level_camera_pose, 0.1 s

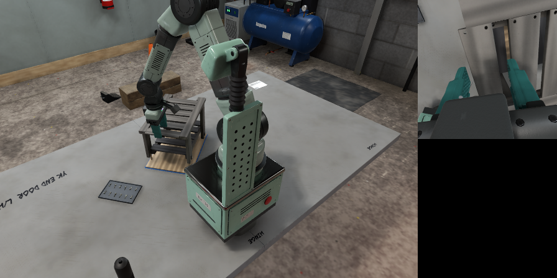R -203 667 923, 3 99 15, 22 -15 96, 54. Camera 1644, -1 61 79, 100 2 0
R449667481503599515522485596054

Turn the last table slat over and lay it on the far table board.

R450667482504599515523484596054
